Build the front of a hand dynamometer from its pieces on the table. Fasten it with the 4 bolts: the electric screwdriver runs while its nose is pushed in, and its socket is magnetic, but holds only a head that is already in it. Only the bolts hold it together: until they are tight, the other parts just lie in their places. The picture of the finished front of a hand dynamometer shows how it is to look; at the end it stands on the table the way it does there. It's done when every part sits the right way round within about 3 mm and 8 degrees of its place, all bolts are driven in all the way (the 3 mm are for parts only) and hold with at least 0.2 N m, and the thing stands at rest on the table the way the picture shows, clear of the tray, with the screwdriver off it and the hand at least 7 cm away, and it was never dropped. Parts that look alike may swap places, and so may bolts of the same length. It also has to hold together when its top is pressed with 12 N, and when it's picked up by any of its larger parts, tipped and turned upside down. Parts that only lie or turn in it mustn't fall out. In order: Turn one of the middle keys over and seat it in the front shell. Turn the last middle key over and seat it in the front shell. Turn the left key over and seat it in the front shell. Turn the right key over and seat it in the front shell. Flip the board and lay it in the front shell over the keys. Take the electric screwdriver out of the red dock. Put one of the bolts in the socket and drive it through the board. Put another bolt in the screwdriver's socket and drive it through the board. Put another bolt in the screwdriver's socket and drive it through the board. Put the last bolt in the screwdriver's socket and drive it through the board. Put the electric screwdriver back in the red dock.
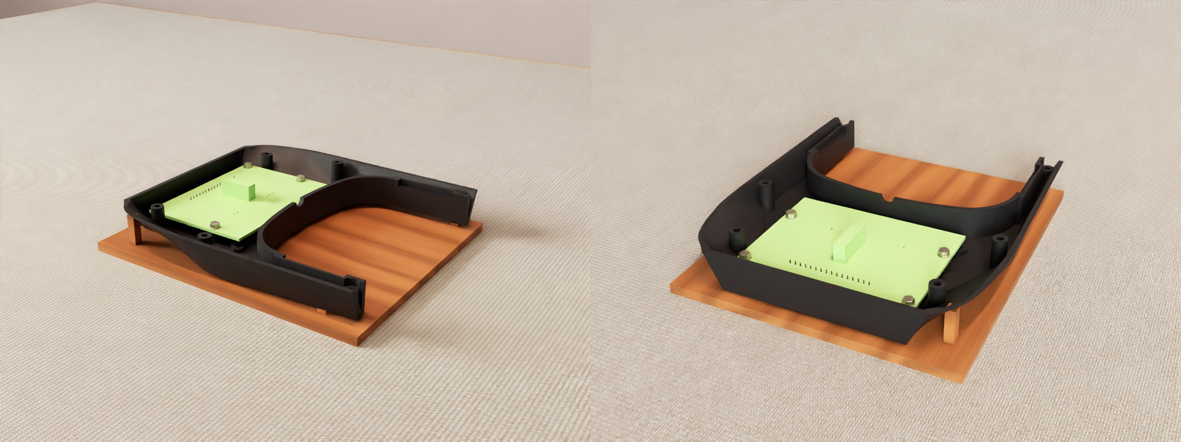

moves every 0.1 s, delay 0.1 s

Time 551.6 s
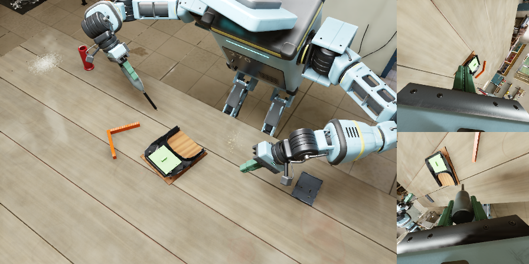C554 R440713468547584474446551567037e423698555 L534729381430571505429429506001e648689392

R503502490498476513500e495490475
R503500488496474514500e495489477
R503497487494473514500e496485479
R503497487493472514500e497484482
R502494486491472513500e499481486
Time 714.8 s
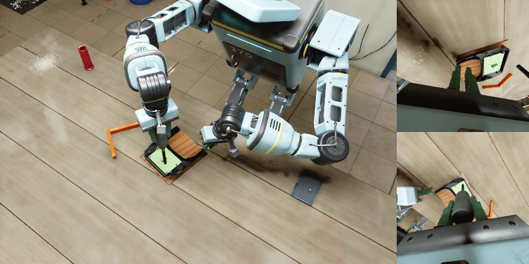C554 R470706396500600500411500454037e454670470 L508744412468593517409475467012e598711389

L524499491504483494500
L523500491504483495500
L523501491504483495500
L523500490504483495500e520495498
L523500490504483495500
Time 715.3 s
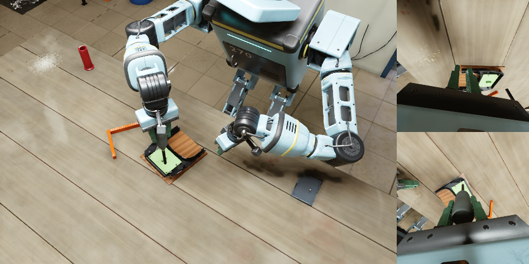C554 R470706396500600500411500454037e454670470 L521744407473595515423487438016e609711388

L523501491504483495500
L524501492503483495500
L524501491503482495500
L523501491503482495500
L523502491503483495500
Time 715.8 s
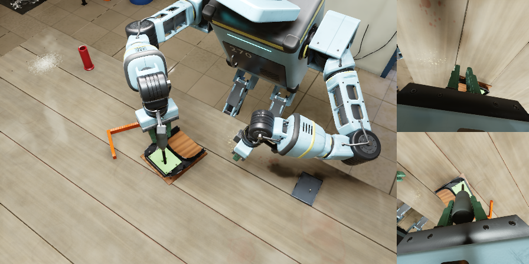C554 R470706396500600500411500454037e454670470 L534744402477596513447498415016e620709388

L524502491503483495500
L524501491503483495500
L523500491502482496500
L522500491502482496500
L522501491502483495500
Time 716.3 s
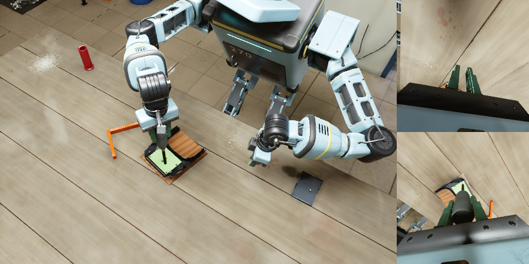C554 R470706396500600500411500454037e454670470 L547745398481598510478506403016e631707390

L523501490502482495500
L523500491501482496500
L523499491501482496500
L523499491501482496500
L523500490501482497500
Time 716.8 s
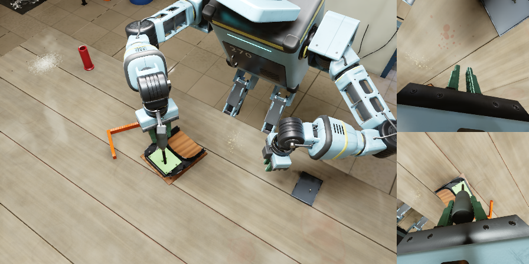C554 R471706396500600500411500454037e454670470 L559745393486599508513510401016e641704393

L524500490501482497500
L523500490501483496500
L522501491501483496500
L522503491501482497500e517489507
L521505492500482497500
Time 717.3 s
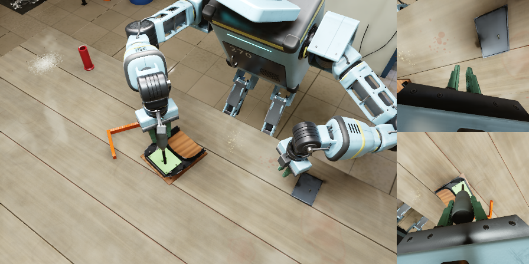C554 R470706396500600500411500454037e454670470 L571745387490599506545510411016e651700397

L521507492500482497500
L522508493500482497500
L523509492500481497500
L522509492500482497500
L522509491500482497500
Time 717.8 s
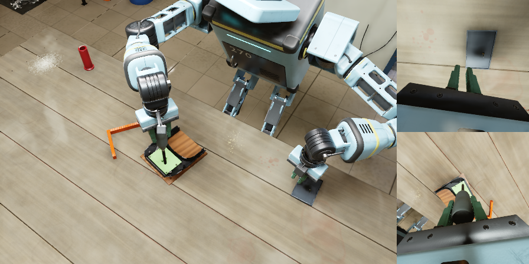C554 R470706396500600500411500454037e454670470 L583749383494600503574506433016e660695401

L523509492499482497500
L521510492499483497500
L518513493499486498500
L514514494499489499500
L510513497500492499500
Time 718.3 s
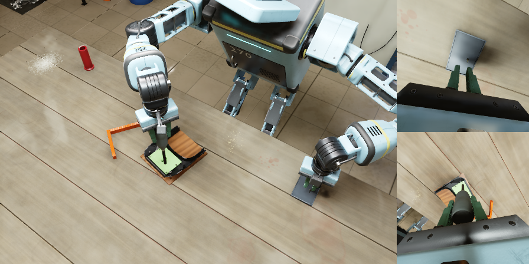C554 R470706396500600500411500454037e454670470 L594755379498600501591502458016e666692406

L506511498500495499500
L502509499
L500506500
L500503500
hold
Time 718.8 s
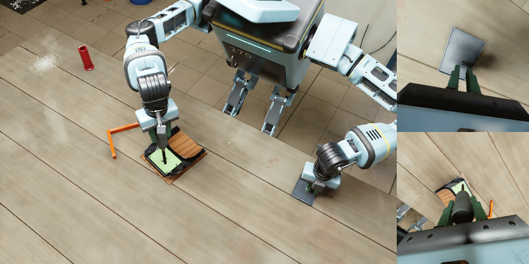C554 R470706396500600500411500454037e454670470 L596760378499600501593501463016e667692407

hold
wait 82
L500500500500500500503
L500502500
L500504500500500500496
L499506501
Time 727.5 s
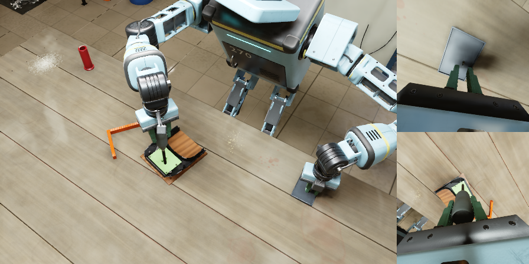C554 R470706396500600500411500454037e454670470 L596761378499600501593501463018e667693407

L499507501500500500496
L499508501
L499506501
L500504500
L500502500
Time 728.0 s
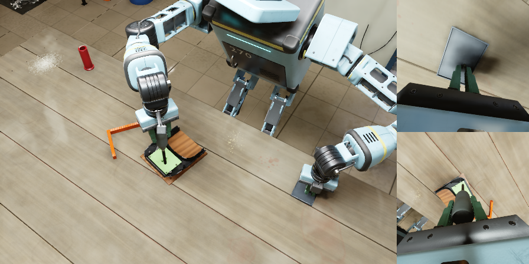C554 R470706396500600500411500454037e454670470 L596764378499600501593501463010e666694406

hold
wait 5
L501501500
hold
L500501500
L500501500
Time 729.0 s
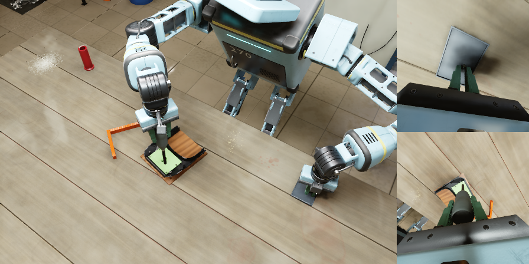C554 R470706396500600500411500454037e454670470 L596765378499600501593501463010e666694406

hold
L500502500
hold
L500500500
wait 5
L500500500500500500497
hold
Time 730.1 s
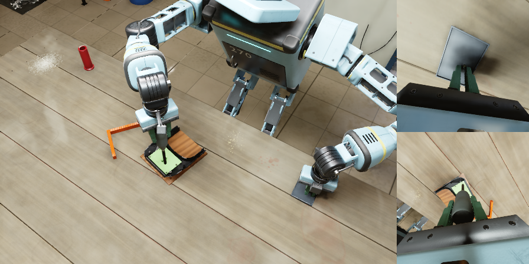C554 R470706396500600500411500454037e454670470 L596765378499600501593501463010e666694406

hold
L500500500500500500497
hold
hold
hold
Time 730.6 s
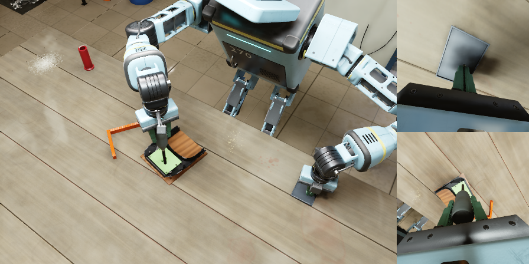C554 R470706396500600500411500454037e454670470 L596765378499600501593501463002e666694406

hold
L500500501500500500506
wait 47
R501498501 L500498500
R502496502499500500500 L500495500
R504494503497500499500 L497490500
R507492504497500499500 L493485501502499501500
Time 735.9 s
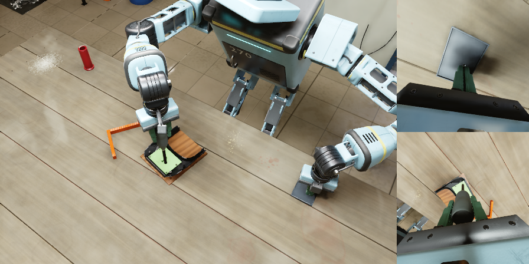C554 R471706397500600499411500454037e453670470 L596764378499600501593501463002e666694406

R508491505496500499500 L486480503505496503500
R509489505495500498500 L479477504507494503500
R510491507495500498500 L470475506509492504500
R511494508495500498500 L464477507512491505500
R513496508495500498500 L459480508513490505500
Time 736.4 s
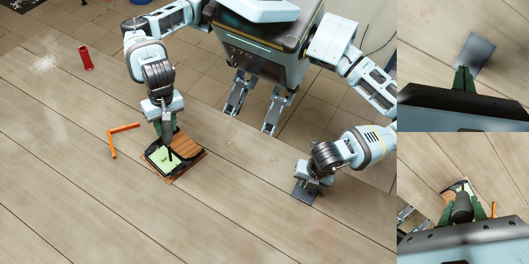C554 R475702399503600491411498454037e449670474 L586753380494599511596509472002e661696403

R513497509495500498500 L456485509514489505500
R513498509495500498500 L454491509514489505500
R513498510495500498500 L454495509514490504500e466515486
R513498510494500499500 L453497509515490504500
R512499509494500499500 L452497509515490503500
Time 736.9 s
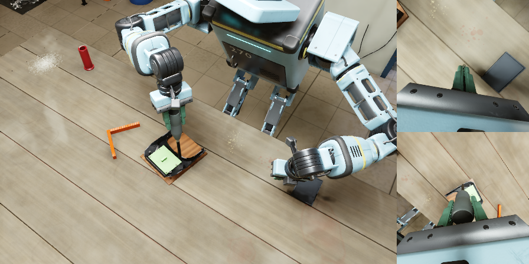C554 R482700404506598481411497454037e444672479 L562746384481592534598521495002e644705394

R512499509495500498500 L452497509515490503500
R513499510495500498500 L453497509515490503500
R513499510495500498500 L453497509515491502500
R513499509495500498500 L452498509516491501500
R512501507496500499500 L451500508516491501500
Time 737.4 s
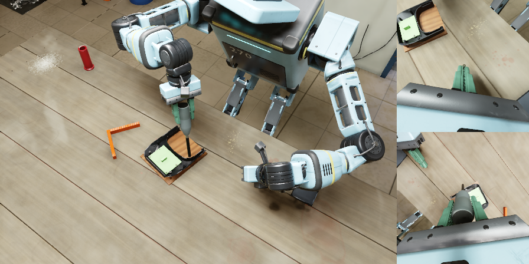C554 R489700409508595471411494455037e440674483 L536744389469578554595524520002e623713390

R510503505496500499500 L451502507516492501500
R507505503 L452503507516493501500e457506505
R504505501498500499500 L453504506516493500500
R502505499 L460505506513493500500
R500505499 L469506507511495500500
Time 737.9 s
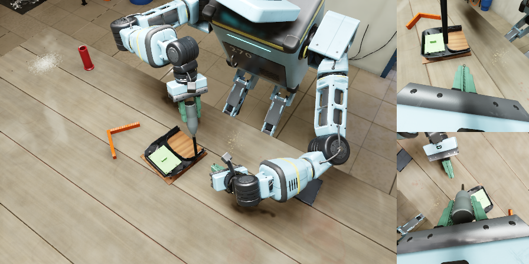C554 R494702412510593465411493456037e438676485 L510745393460558571591515539002e598718392

R500502499 L479504505508496500500
R501501499 L486502504506498500500
L493501502503499500500
hold
hold
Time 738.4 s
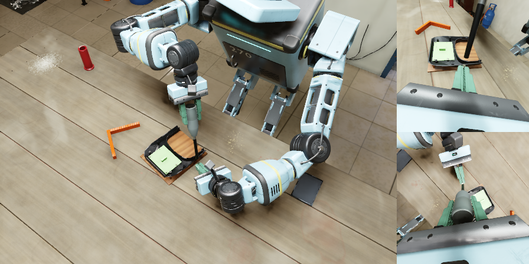C554 R494704411510593465411493455037e439678484 L499747395456547576588508546002e588720395

hold
L500501500
hold
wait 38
R500500499
R500502498
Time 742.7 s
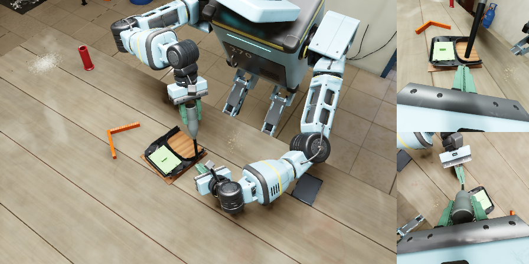C554 R494704411510593465411493455037e439678484 L498747395456548576588509546002e588720395

R501504497
R502505497
R502504497
R501503498 L500499500
hold
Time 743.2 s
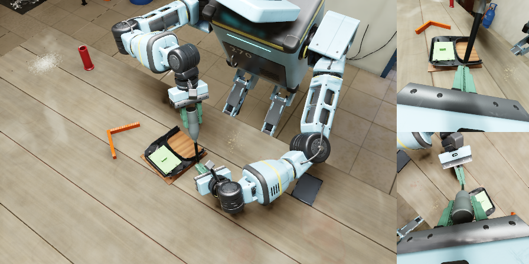C554 R495707409510593465411493455037e439679483 L499747395456548576588508546002e588720395

hold
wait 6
R500500500
R500501499
R500501499
R500501499
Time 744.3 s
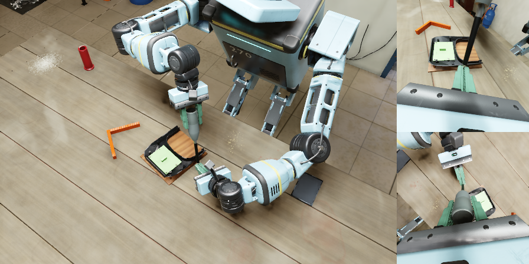C554 R495708409510593465411493455037e439679483 L498747395456548576588509546002e588719395

R500501500
R500501500
R500502499
R500502499
R500503499
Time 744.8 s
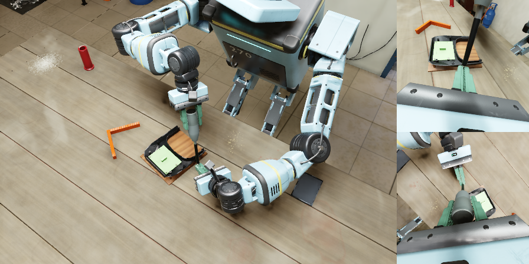C554 R495708409511593465411494455037e439680483 L499747395456548576588508546002e588719395

R501503499
R501504499
R501504498
R501504498
R500504498
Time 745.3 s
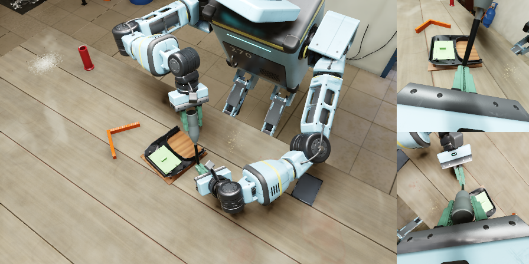C554 R495709408510593465411494455037e440680483 L499747395456549575588508546002e588719395

R500504499
R500504499
R501504498
R501504498
R500499500 L500499500500500500500
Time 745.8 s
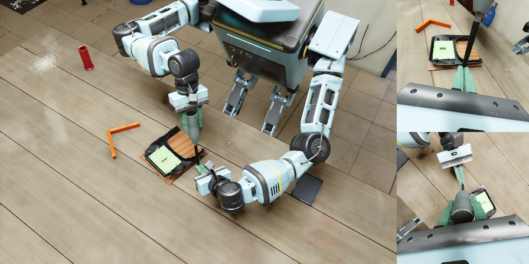C554 R495710408511593466411494455037e440681483 L499747395456549575588508546002e588719395

hold
R500500500 L500498501500500500506
hold
L500499500501500501500
hold
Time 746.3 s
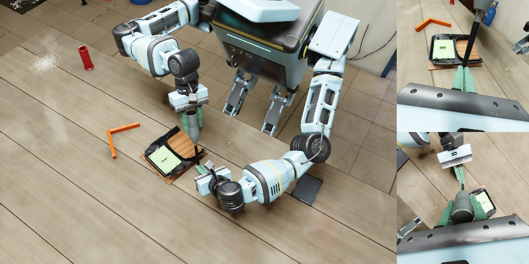C554 R495710408511593466411494455037e440681483 L499748395456550575588508546002e588719395

hold
hold
L500498501
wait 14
L500500501500500500515
L500500501500500500508
hold
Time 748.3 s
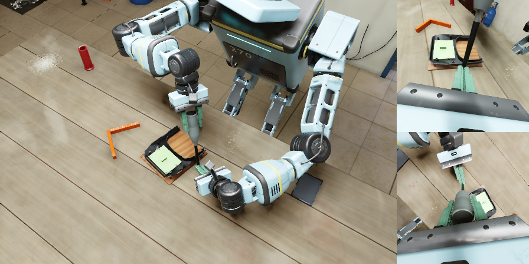C554 R495710408510593465411493455037e440681483 L499748395456549575588508546007e588719395

L500500500
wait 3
R500498500
R500497500 L501499498
R500495501 L503497495
R499494502 L504495493
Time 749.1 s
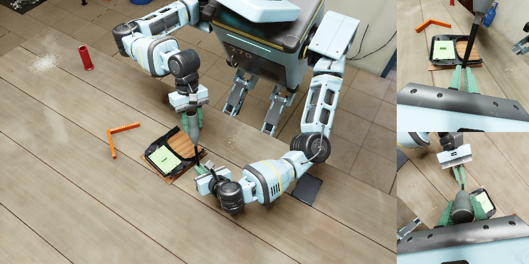C554 R495710408511593465411493455037e440681483 L499747395456549575588508546010e588719395

R499492503 L505493490
R497491504 L504491489500500499500
R491490506502500501500 L497490493498499498500
R483491508505500502500 L487491501497498497503
R473492511508500502500 L476494510496496495500
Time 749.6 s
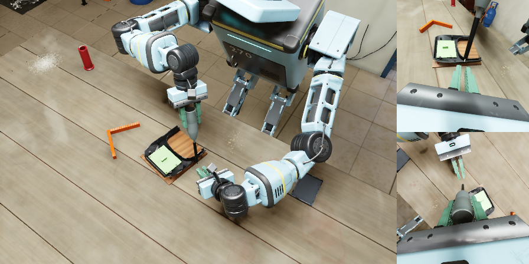C554 R493706410510594466411493455037e439679484 L500743390456550574588508547010e587716394

R466494513510500503500 L468498516495495494497
R460498514511500503500 L463500520494495494497
R459503514512500504500 L462502520494494494497
R462509513512500504500 L464508519494494494497
R468513512511500504500e495495508 L469514518494494494500
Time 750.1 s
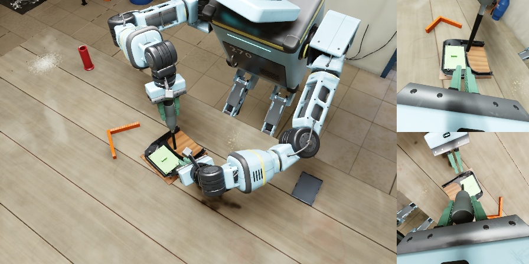C554 R474705417505599485411497454037e435675489 L483742398456561565584503554008e576713396

R476517510508500503500e496493508 L477520515495495495497e483499509
R483516507506500502500 L484523512497497496500
R491513503 L489520507498498498500
R496511501 L494519504499498499500
R500505500 L498512500499499500500
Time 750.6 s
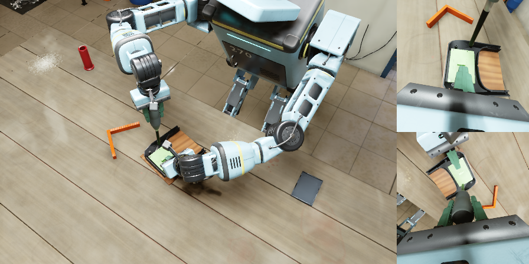C554 R462713421500600499411500454037e433675492 L471752406457570557580500560000e567713402

R501501501501500500500 L500507500
hold
hold
hold
hold
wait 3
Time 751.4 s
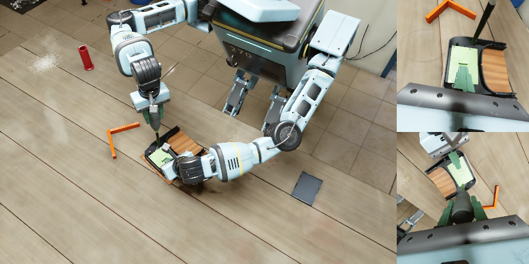C554 R462715421500600500411500454037e433676492 L470756406457570556580500561000e566714403

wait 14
L500500500
R501500500 L500501500
R501502501 L499502500
R500504501 L499503500
R499505501 L499503501
R499506500 L499504501
R499506500 L499504501
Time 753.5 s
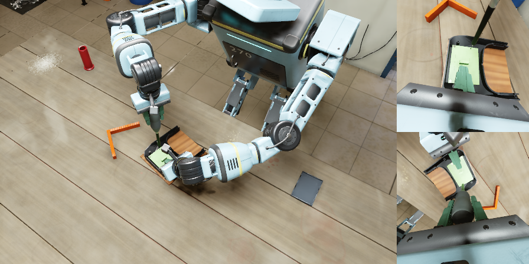C554 R462717422500600500411500454037e433677492 L470757406457570557580501561000e565714403

R500504500 L500504501
R500503501 L500505501
L500504500
R500501500 L500504501
L500505500
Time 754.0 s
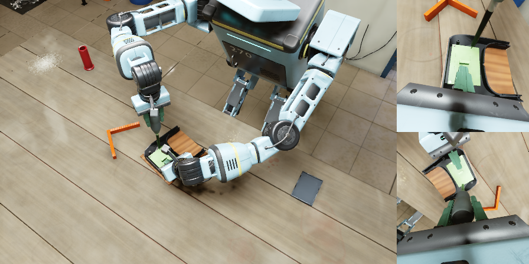C554 R462720422500600500411500454037e433678493 L469759406456570557580501561000e565715404

R500501500 L500505500
hold
hold
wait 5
R500500499
R500501499
